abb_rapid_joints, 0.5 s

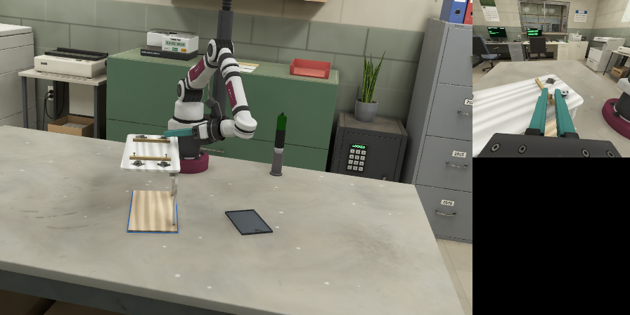R joints -35 48 88 -95 135 -77, 334 34 222, -17 -95 -26, -98 19 -7, 13. Camera 1778 473 669, -94 -15 -32, -19 98 9
MoveAbsJ [-35.3,48.3,88.3,-95.3,135.1,-76.8], vmax, fine, tool0;
g_MoveTo 13.1;

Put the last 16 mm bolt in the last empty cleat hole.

MoveAbsJ [-40.3,45.9,83.7,-93.2,134.9,-84.0], vmax, fine, tool0;
